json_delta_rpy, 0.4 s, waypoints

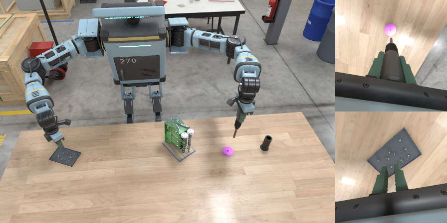R 487 -437 100, 0 1 -100, 76 65 1, 15. L 538 501 282, 0 0 -100, -100 -7 0, 31. Base. Camera 1338 77 1191, -69 6 -72, 9 100 0

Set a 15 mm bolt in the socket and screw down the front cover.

{"right": {"position": {"x": -4.5, "y": -5.6, "z": -12.0}, "rotation": {"roll": -0.1, "pitch": 0.2, "yaw": -35.5}}, "left": {"position": {"x": -0.2, "y": 0.0, "z": 0.8}, "rotation": {"roll": -0.3, "pitch": -0.2, "yaw": 0.7}, "grip": 0.00}, "base": {"forward": 0.0, "left": 0.1, "turn_left": 0.0}}
